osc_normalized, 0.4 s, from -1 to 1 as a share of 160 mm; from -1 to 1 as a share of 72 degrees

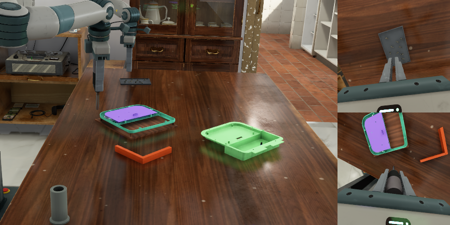R 414 -315 196, -4 20 -98, 25 -95 -20, 35. L 492 423 65, -1 0 -100, -3 -100 0, 10. Base. Camera 568 -1876 654, 5 94 -33, 100 -4 4

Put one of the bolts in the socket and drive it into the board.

[0.095, 0.543, -0.058, 0.061, 0.028, -0.075, 0.60, 0.009, 0.028, -0.098, -0.006, 0.001, 0.035, 0.85, 0.000, 0.000, 0.000]
